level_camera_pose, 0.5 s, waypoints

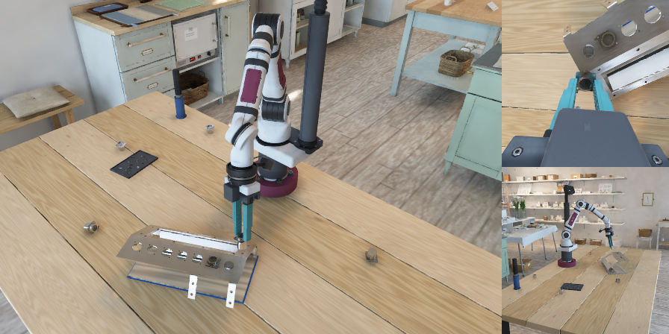R -22 674 661, -1 97 -23, -65 17 74, 24. Camera 850, 0 59 81, 100 0 0
R495669415499597477435517574024

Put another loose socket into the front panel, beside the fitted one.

R478667413495596473494527596014
